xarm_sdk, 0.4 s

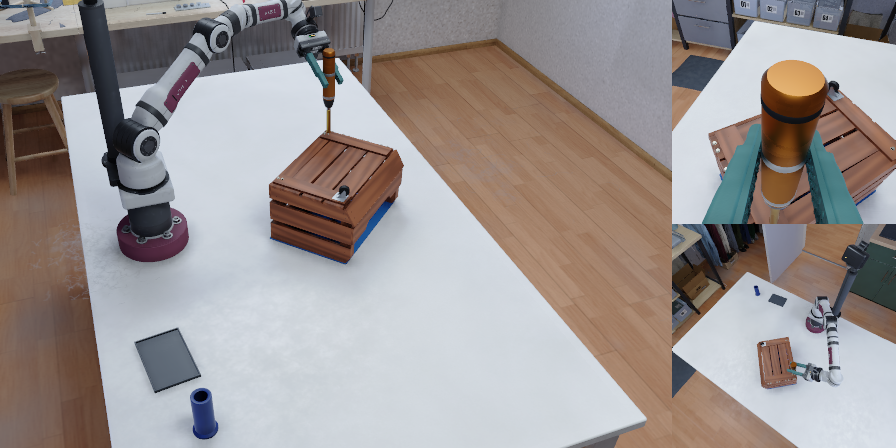R 489 65 330, 14 -87 -47, -99 -16 0, 31. Camera -82 -1475 1144, 28 74 -61, 94 -35 2
arm.set_servo_cartesian([488.7, 64.8, 330.1, -179.6, -62.0, -81.1])
arm.set_gripper_position(327)

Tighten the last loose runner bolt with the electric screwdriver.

arm.set_servo_cartesian([489.4, 65.1, 326.7, -179.3, -61.8, -81.5])
arm.set_gripper_position(0)
